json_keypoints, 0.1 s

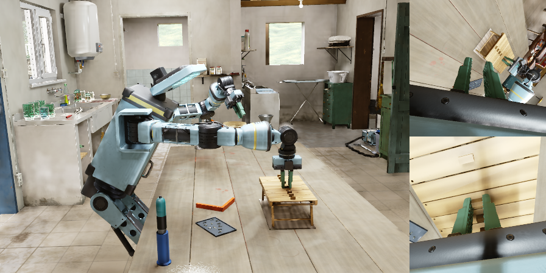R 686 -387 889, 0 0 -100, 100 2 0, 17. L 539 110 1112, 37 -52 -77, 45 -62 64, 20. Base. Camera 400 -1923 1416, -3 98 -20, 100 2 -3
{"right": {"points": [686.2, -387.3, 1008.9, 667.4, -387.5, 889.0, 704.1, -386.7, 888.9]}, "left": {"points": [494.5, 172.7, 1204.3, 548.5, 97.8, 1125.0, 530.4, 122.8, 1099.3]}, "base": [0.0, 0.0, 0.000]}

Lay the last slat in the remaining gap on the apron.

{"right": {"points": [687.0, -386.9, 1007.9, 660.7, -387.2, 888.0, 712.5, -386.1, 887.9]}, "left": {"points": [494.7, 172.7, 1204.2, 548.6, 97.9, 1124.9, 530.6, 122.9, 1099.2]}, "base": [-0.2, 0.2, 0.000]}
